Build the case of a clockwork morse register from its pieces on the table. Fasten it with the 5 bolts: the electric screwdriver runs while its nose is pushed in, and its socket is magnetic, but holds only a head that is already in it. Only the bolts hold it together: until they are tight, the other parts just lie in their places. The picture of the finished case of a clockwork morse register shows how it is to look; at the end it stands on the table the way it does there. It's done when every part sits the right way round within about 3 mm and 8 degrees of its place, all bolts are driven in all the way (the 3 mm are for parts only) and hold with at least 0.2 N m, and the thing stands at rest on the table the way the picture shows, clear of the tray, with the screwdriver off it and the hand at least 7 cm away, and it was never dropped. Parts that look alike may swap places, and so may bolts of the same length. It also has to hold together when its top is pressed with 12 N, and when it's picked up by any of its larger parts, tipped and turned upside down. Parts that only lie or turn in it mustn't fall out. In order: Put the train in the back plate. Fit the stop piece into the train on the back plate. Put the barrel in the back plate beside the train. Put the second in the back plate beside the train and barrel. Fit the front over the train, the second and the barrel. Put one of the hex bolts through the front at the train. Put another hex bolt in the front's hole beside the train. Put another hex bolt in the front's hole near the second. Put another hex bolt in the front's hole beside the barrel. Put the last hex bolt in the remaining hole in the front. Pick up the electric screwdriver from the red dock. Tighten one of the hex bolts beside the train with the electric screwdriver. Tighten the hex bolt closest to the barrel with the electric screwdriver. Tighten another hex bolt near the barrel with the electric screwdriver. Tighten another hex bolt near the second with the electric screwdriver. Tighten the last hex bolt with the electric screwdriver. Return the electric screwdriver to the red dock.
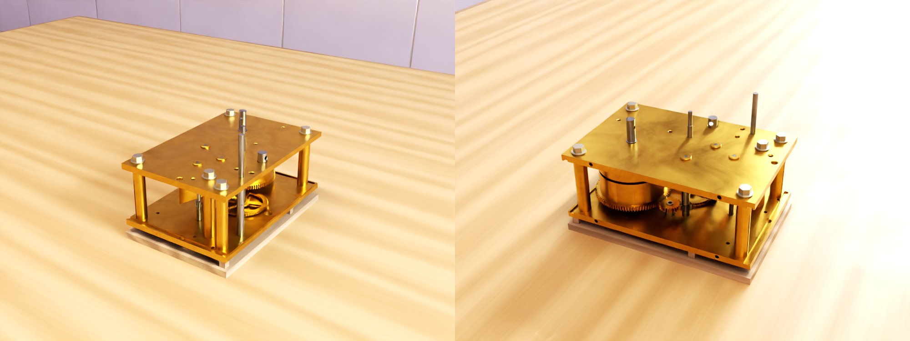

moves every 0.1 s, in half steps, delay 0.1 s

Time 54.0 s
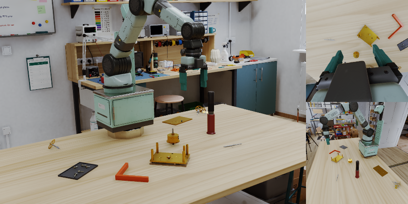C513 R540579634500600500416500446094e490491692

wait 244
R500498506502500500500
R503496512504498498496
R508492525508498495500
R511488539511496491491
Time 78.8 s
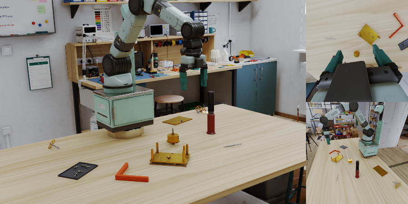C513 R541578636501600502416502446093e489491692

R517486559517494489500
R520486575523494486493
R526494592529494484500
R527502608533496483494
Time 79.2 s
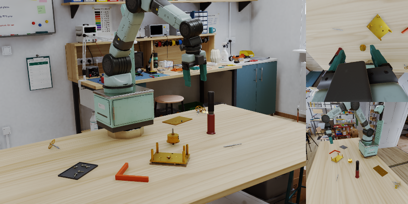C513 R545576650510598516419518444078e486488694

R527506612533496485500
R530510618535498485493
R527512612533500487500
R523514612533502489493
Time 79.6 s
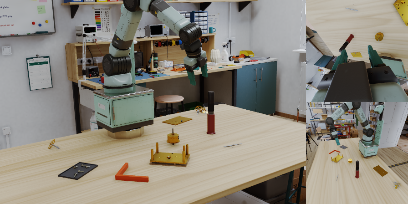C513 R551577675520589540423540450065e483486696

R521516613531504491500
R519520613532504493494
R520524615532506495500
R517526609530508498494
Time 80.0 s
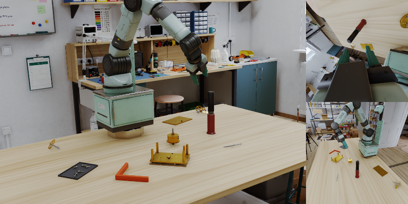C513 R556581699527577558425555462052e484486697

R515528611528508500500
R513530607526510502493
R513534607524510504500
R511536603523510506494
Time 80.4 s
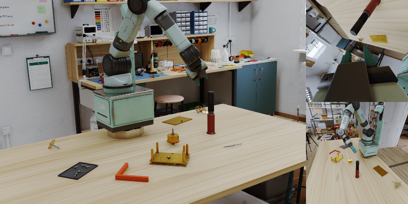C513 R559588723531563571423560480039e488488695

R509538606523512508500
R509540604521512510495
R507542602519512512500
R506544600517512513500
